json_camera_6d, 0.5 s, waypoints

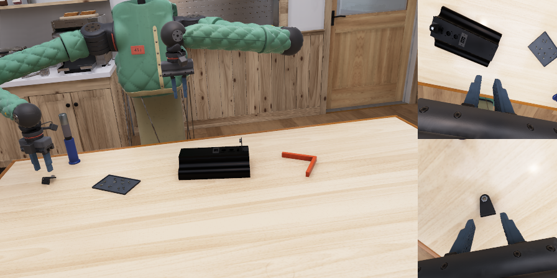R -619 107 1316, 9 92 39, 95 5 -32, 48. L -102 -161 1264, 8 91 40, -99 12 -8, 23. Base. Camera 635, -8 -92 -39
{"right": {"position": [-0.619, 0.107, 1.316], "rotation": [0.308, -0.397, 0.865, 0.948, 0.046, -0.316], "gripper": 0.048}, "left": {"position": [-0.102, -0.161, 1.264], "rotation": [0.116, 0.388, -0.914, -0.990, 0.117, -0.076], "gripper": 0.023}, "base": [0.000, 0.000, 0.000]}

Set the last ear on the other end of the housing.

{"right": {"position": [-0.615, 0.146, 1.330], "rotation": [0.308, -0.391, 0.868, 0.948, 0.054, -0.312], "gripper": 0.048}, "left": {"position": [-0.102, -0.161, 1.264], "rotation": [0.116, 0.388, -0.914, -0.990, 0.115, -0.077], "gripper": 0.023}, "base": [0.000, 0.000, 0.000]}
